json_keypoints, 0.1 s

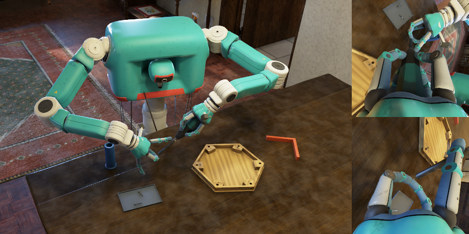R 432 -99 96, 0 71 -71, 97 16 16, 0, tips 0 -4 111, 90 0 114, 0 4 111, -84 0 117. L 430 13 209, 0 -70 -72, 25 -69 68, 26, tips 0 20 121, 19 0 122, 0 -20 122, -20 0 122. Base. Camera 1527 -386 1104, -77 25 -58, 28 96 4
{"right": {"points": [433.0, -184.1, 181.2, 422.7, -100.7, 94.9, 442.2, -97.5, 98.0], "thumb": [0.0, -4.4, 111.0], "index": [89.9, 0.0, 114.0], "middle": [0.0, 4.4, 110.9], "ring": [-84.1, 0.0, 116.8]}, "left": {"points": [429.6, 96.5, 294.9, 435.6, -3.3, 224.7, 423.9, 28.7, 193.4], "thumb": [0.0, 19.9, 121.4], "index": [19.5, 0.0, 122.0], "middle": [0.0, -19.9, 122.4], "ring": [-20.1, 0.0, 122.3]}, "base": [0.0, 0.0, 0.000]}

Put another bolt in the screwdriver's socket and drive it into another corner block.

{"right": {"points": [432.7, -184.0, 181.5, 422.4, -100.7, 95.2, 441.9, -97.4, 98.3], "thumb": [0.0, -2.5, 110.1], "index": [89.7, 0.0, 114.2], "middle": [0.0, -2.2, 105.6], "ring": [-84.8, 0.0, 117.2]}, "left": {"points": [429.2, 96.6, 295.8, 434.3, 2.0, 220.4, 425.0, 23.4, 199.5], "thumb": [0.0, -8.1, 102.4], "index": [-20.6, -3.0, 88.0], "middle": [0.0, 21.2, 87.3], "ring": [20.9, -3.0, 88.2]}}
